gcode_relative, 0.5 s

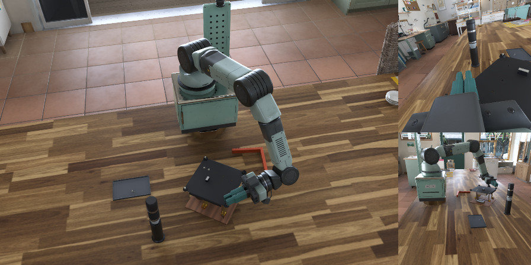R 532 -20 141, 22 -96 -16, -98 -22 0, 6. Camera 1272 -223 1213, -71 11 -70, 18 98 -3

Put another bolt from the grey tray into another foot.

G91 G1 X1.1 Y0.9 Z-2.1 A0.0 B0.0 C0.0 S0.1
